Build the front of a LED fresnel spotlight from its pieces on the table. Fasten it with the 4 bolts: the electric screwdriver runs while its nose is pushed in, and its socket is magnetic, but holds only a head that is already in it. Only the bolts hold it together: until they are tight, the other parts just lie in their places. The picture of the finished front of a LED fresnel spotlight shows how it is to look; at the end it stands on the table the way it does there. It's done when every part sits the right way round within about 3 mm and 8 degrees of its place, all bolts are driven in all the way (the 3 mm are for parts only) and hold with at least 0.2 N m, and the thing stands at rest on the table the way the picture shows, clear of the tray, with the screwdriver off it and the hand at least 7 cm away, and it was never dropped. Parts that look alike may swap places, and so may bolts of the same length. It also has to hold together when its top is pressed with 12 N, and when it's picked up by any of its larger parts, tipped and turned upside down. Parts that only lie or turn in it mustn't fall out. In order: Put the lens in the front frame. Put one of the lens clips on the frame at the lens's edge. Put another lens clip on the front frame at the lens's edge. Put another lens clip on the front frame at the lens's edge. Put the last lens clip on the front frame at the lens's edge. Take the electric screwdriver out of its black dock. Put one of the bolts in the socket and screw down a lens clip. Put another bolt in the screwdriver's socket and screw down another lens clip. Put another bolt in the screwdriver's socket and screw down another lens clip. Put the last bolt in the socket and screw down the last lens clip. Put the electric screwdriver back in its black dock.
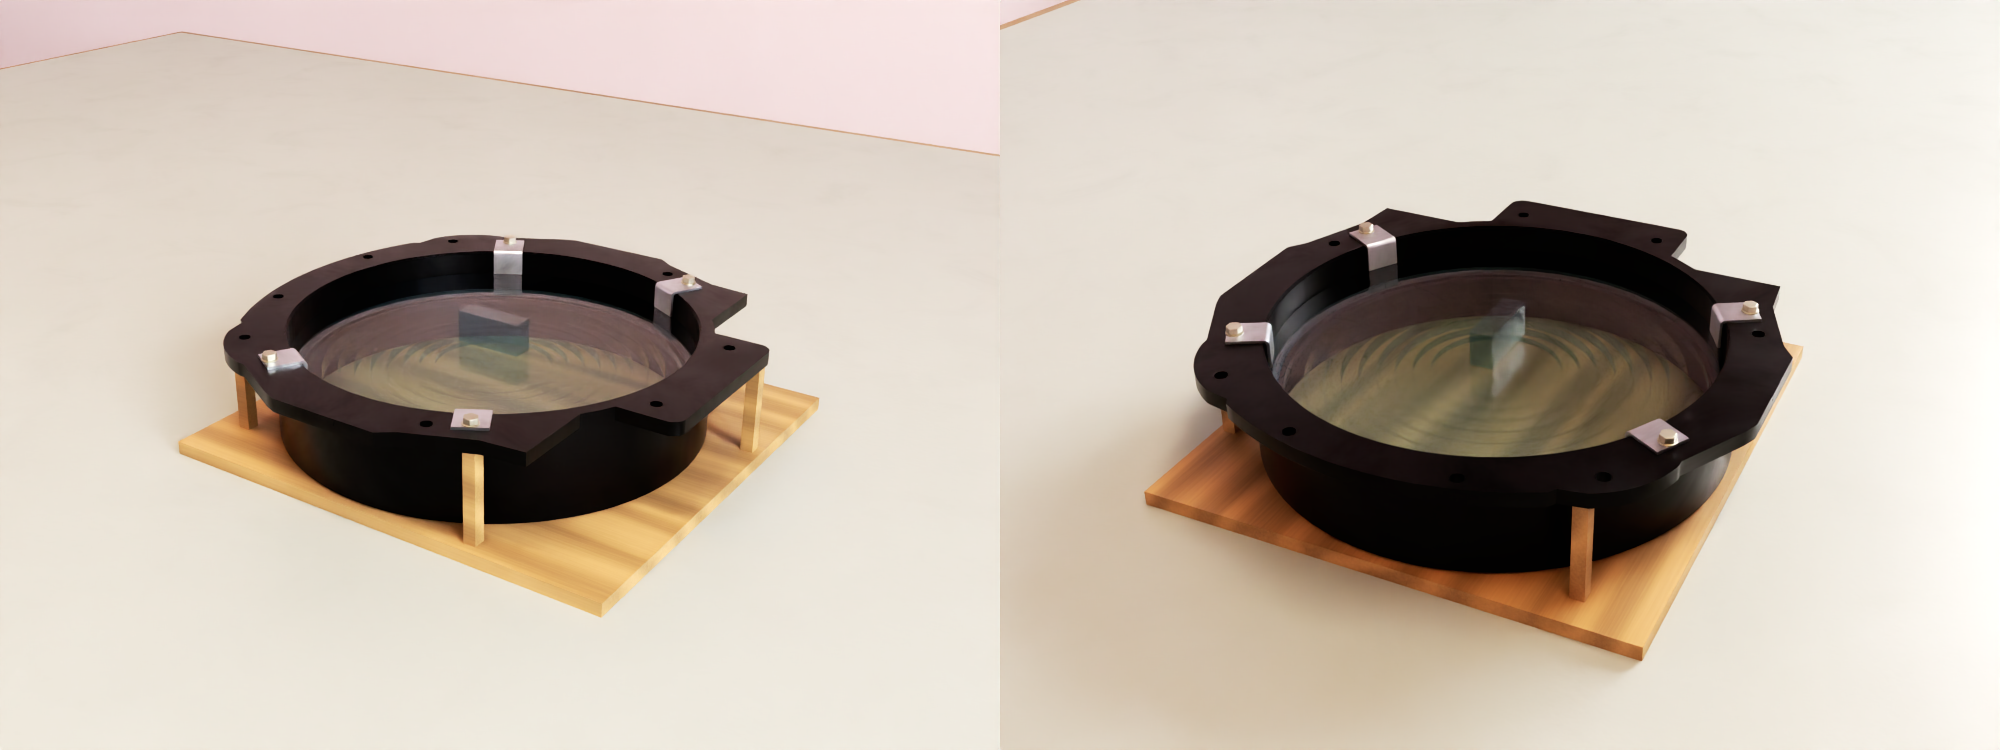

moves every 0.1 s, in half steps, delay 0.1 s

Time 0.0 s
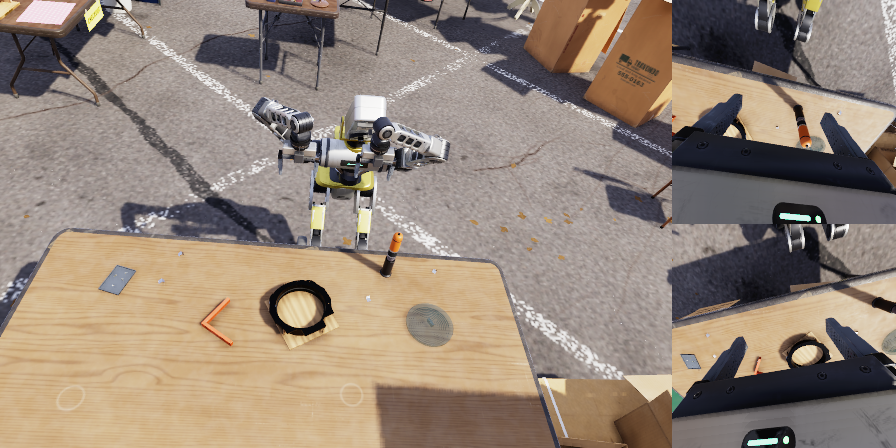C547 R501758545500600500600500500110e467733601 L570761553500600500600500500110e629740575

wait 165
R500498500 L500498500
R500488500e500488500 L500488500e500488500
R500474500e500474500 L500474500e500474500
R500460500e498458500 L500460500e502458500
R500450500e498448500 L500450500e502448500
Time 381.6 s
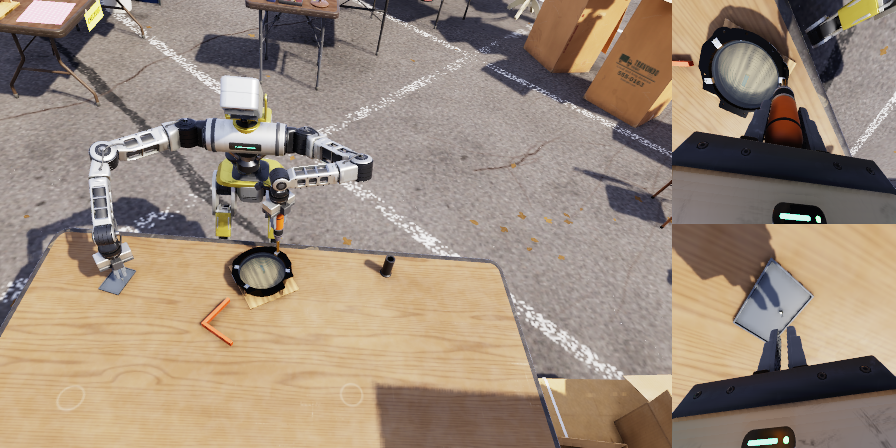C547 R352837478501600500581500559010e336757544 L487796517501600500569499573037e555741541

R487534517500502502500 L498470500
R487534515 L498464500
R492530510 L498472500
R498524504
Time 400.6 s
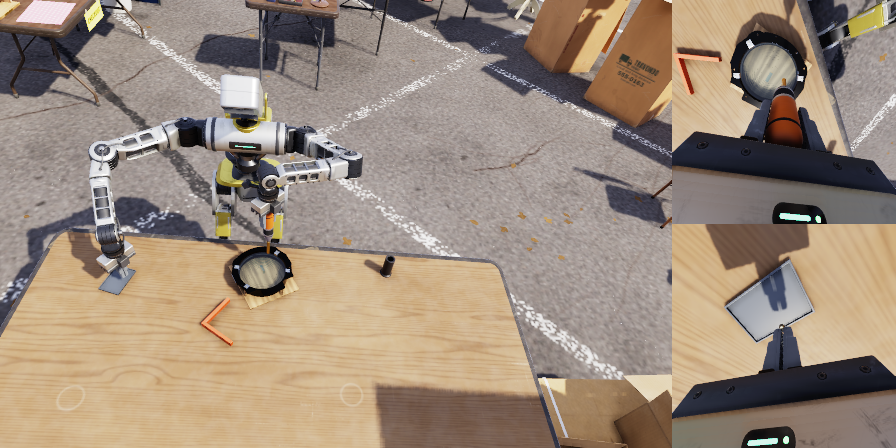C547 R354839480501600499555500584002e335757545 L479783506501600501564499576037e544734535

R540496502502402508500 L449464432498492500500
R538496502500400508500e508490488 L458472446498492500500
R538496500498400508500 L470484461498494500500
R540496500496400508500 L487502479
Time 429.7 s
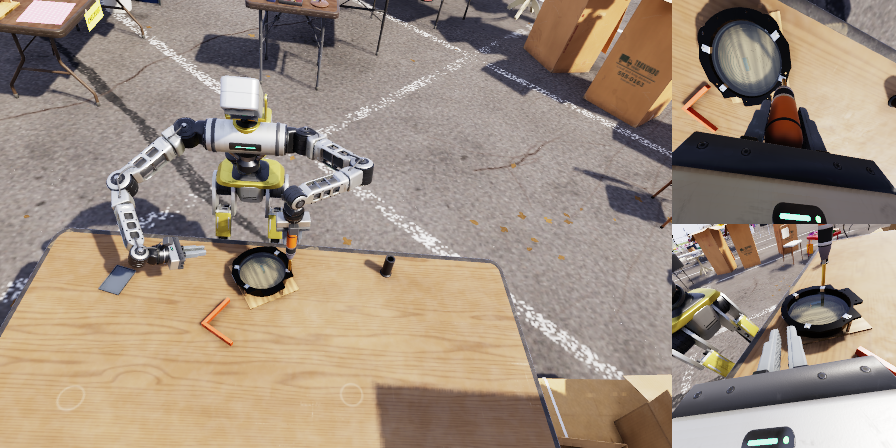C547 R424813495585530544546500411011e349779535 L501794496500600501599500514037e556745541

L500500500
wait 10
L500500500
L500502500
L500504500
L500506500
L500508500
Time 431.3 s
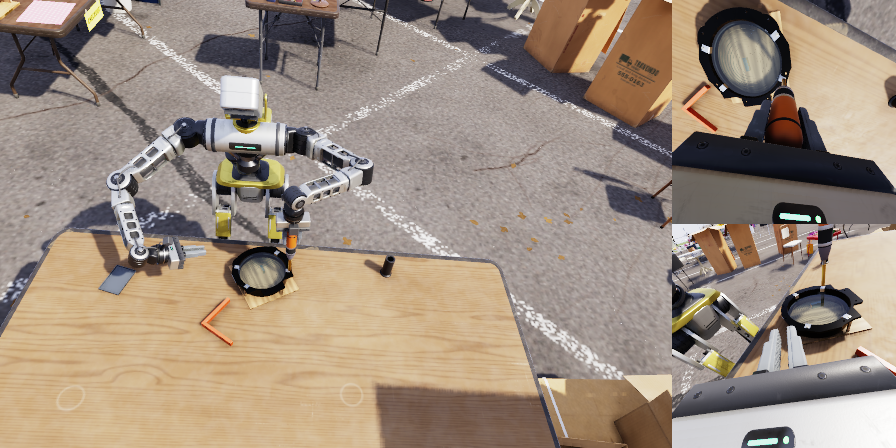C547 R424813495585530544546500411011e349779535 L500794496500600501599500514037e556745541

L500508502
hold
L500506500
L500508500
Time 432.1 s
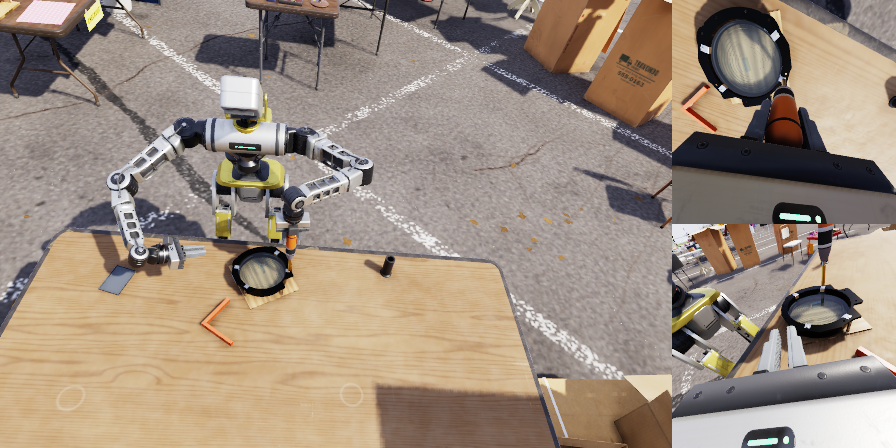C547 R424813495585530544546500411011e349779535 L500795496500600501599500514037e556745541

hold
hold
hold
hold
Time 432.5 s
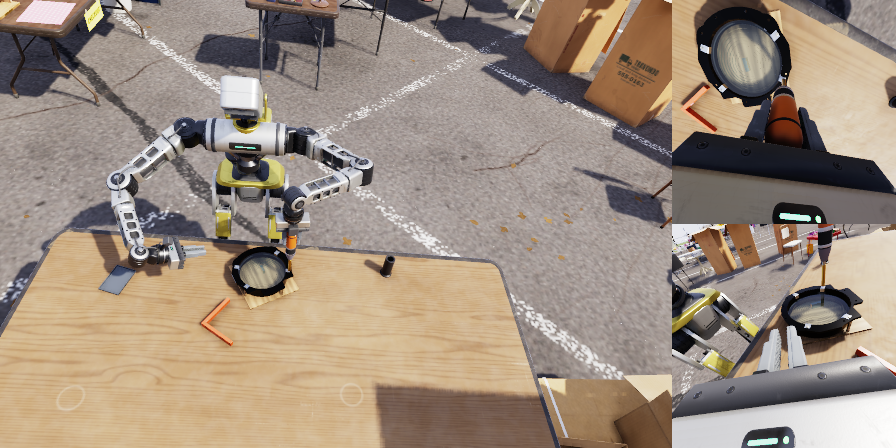C547 R424813495585530544546500411011e349779535 L500795496500600501599500515037e556745541

hold
hold
hold
hold
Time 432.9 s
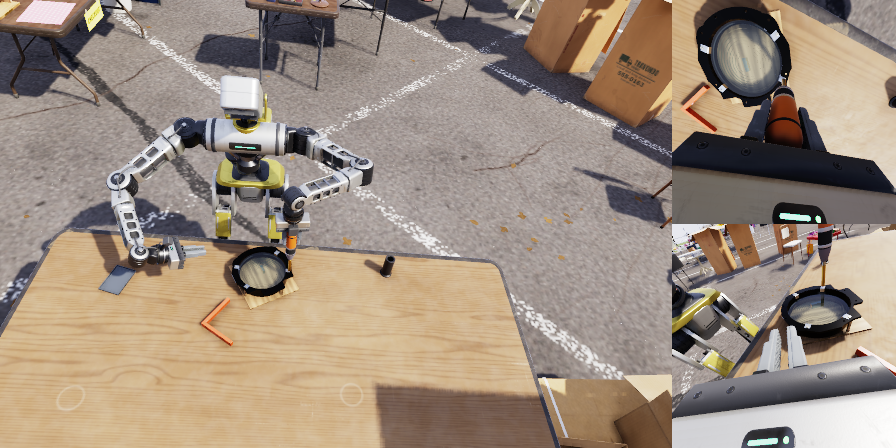C547 R424813495585530544546500411011e349779535 L500795496500600501599500515037e556745541

hold
hold
hold
hold
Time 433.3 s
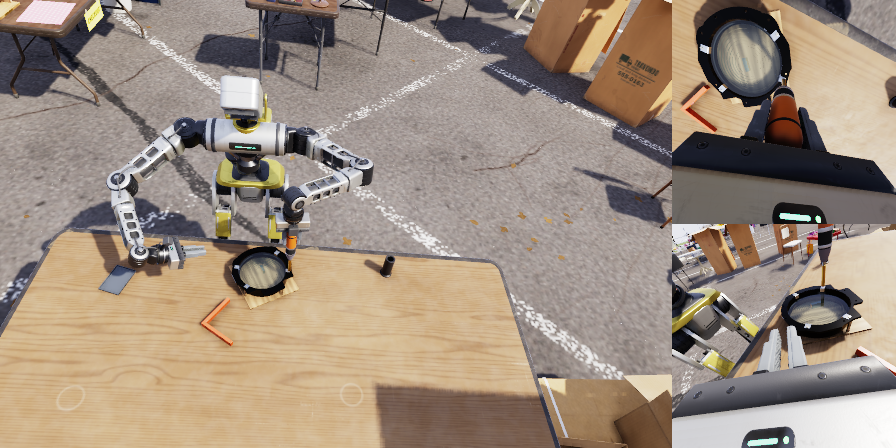C547 R424813495585530544546500411011e349779535 L500795496500600501599500515037e556745541

L500506500
L500508500
L500508500
L500508500
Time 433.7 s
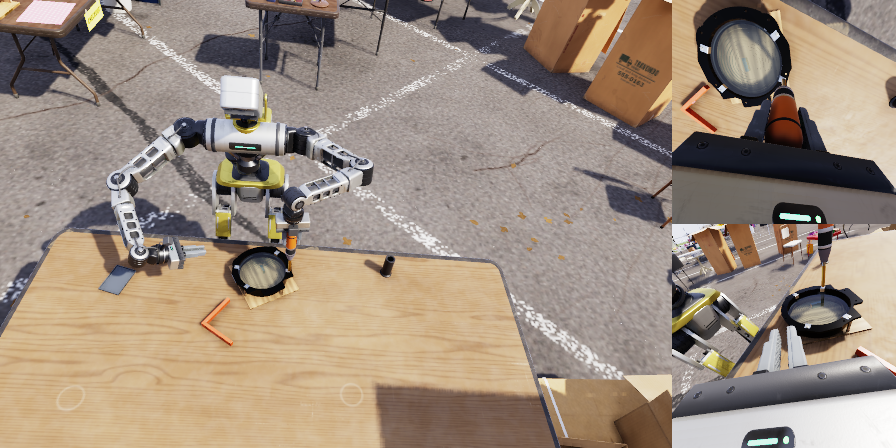C547 R424813495585530544546500411011e349779535 L500795496500600501599500515037e556745541

L500508500
L500508500
L500508500
hold
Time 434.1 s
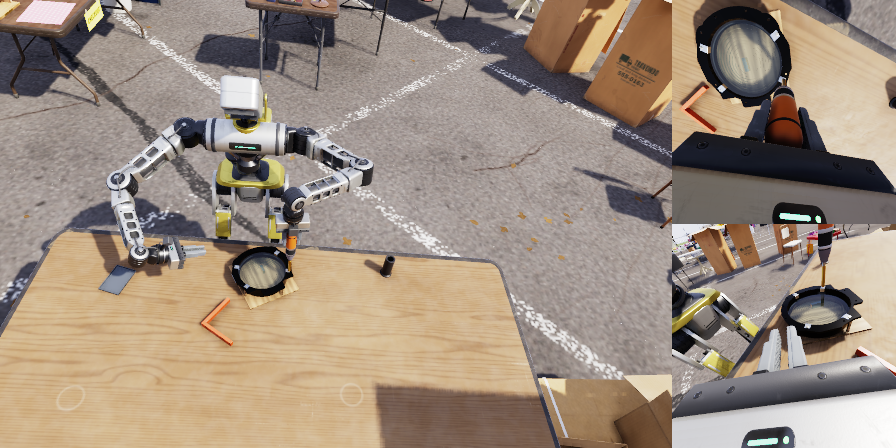C547 R424813495585530544546500411011e349779535 L500796496500600501599500515037e556745541

hold
hold
hold
hold
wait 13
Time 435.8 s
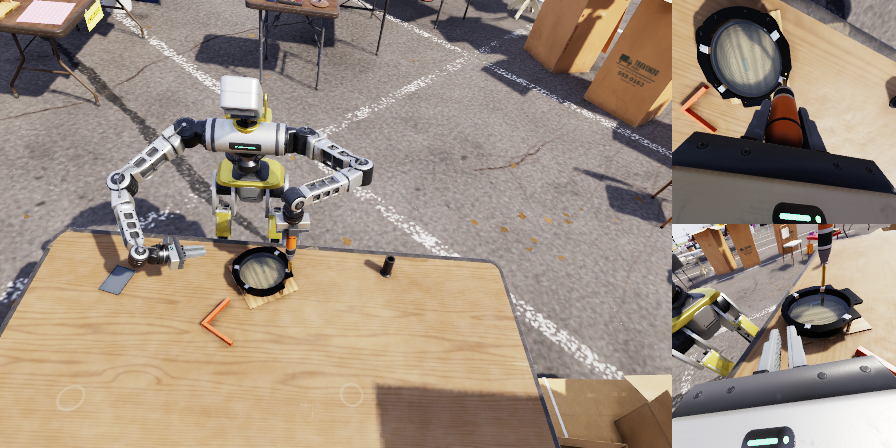C547 R424813495585530544546500411011e349779535 L500796496500600501599500515037e556746541

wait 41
L500506500
L500496500
L504482500500498500500
L524468505500486500500
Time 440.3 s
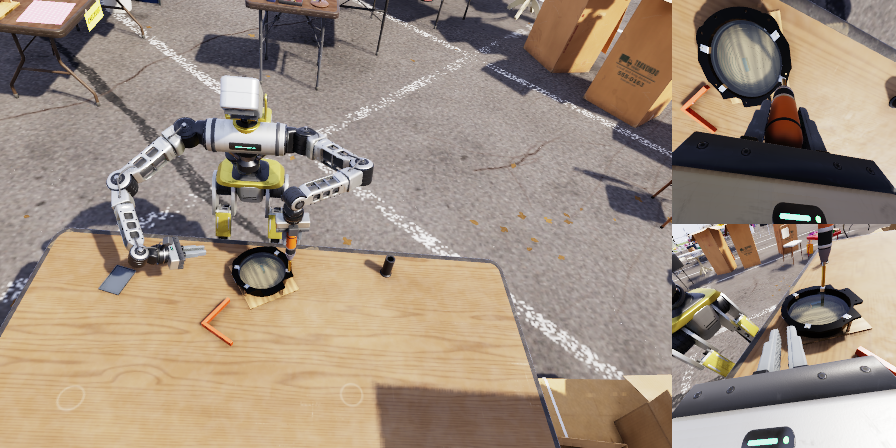C547 R424813495585530544546500411011e349779535 L500795496500600501599500515037e556745541

L552452508500468500500
L580458513498450500500
L602472514500438500500
L611480517500432498500
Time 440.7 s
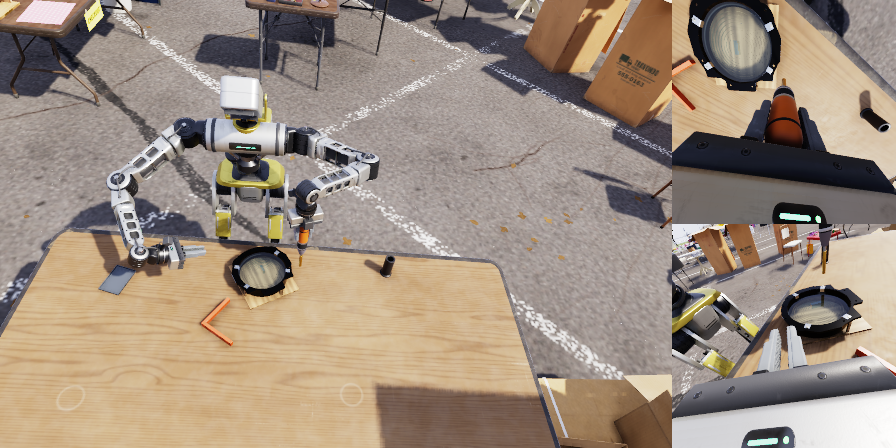C547 R424813495585530544546500411011e349779535 L513788498500600500591500541037e561744547

L611480517500430498500e543502566
L611480517500430500500
L613480517500430500500
L613482517500430500500
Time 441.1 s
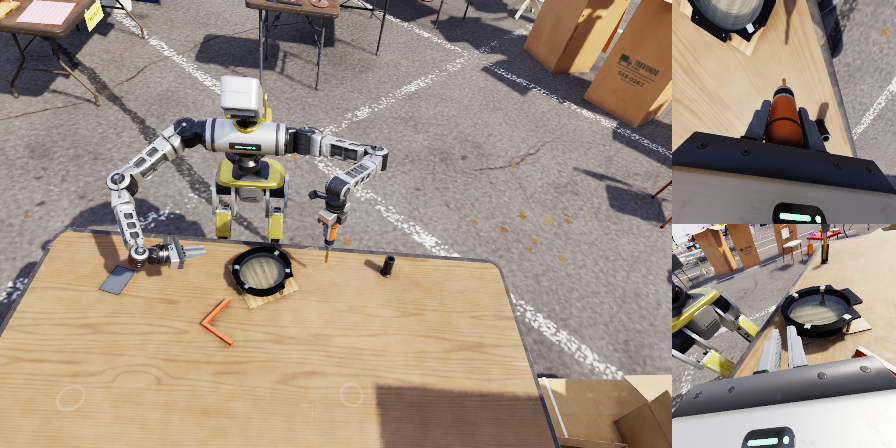C547 R424813495585530544546500411011e349779535 L537784501500600501559500581037e571745561

L611480519500430498500
R500500500 L611480519500432498500
L611482517500432500500
L613482517500430500500
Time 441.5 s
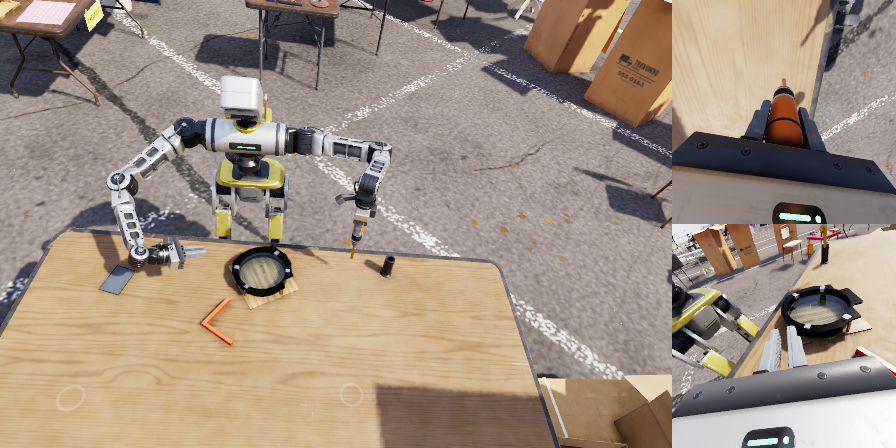C547 R424813495585530544546500411011e349779535 L561780505500600501512499599037e576747571

L611482517500430498500
L609480517500432498500e503494514
L605482514500434498500
L592488514498444498500
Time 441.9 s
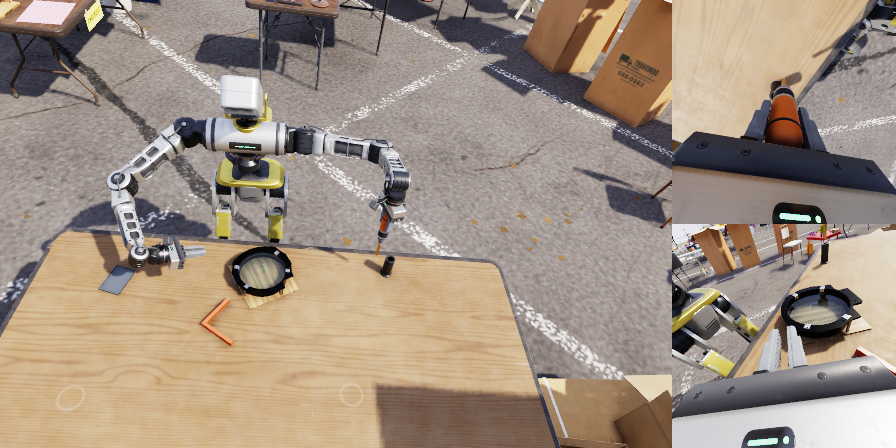C547 R424813495585530544546500411011e349779535 L585777508499600501462499592037e577748575

L570498511500456498500
L540506506500474498500
L512514500
L500512498
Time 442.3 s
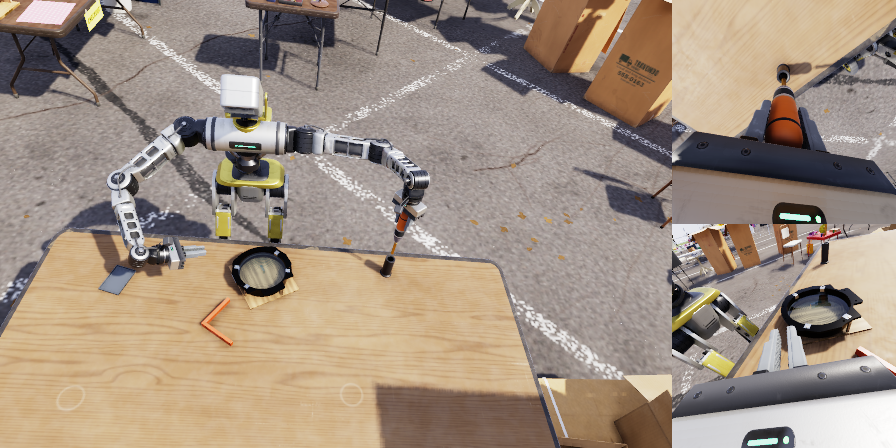C547 R424813495585530544546500411011e349779535 L597778511500600501438499578037e577747575

hold
hold
L498496500
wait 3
L498496500500500502500
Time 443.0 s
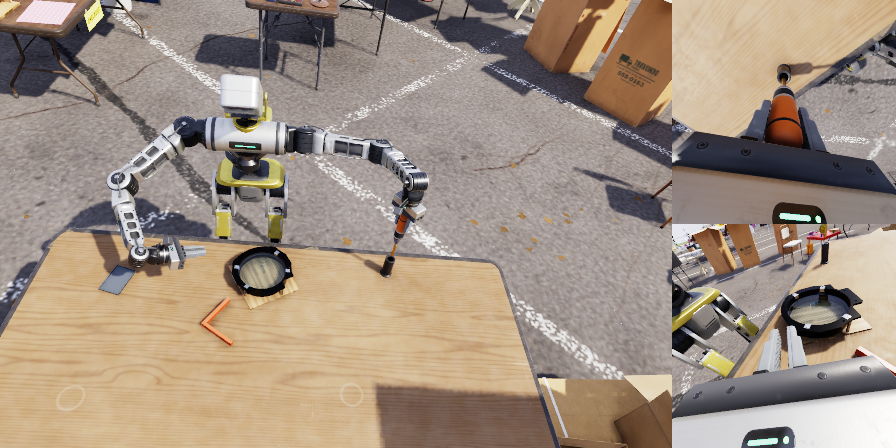C547 R424813495585530544546500411011e349779535 L597779510500600501438500579037e577748575

hold
hold
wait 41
L500502502
L502512502
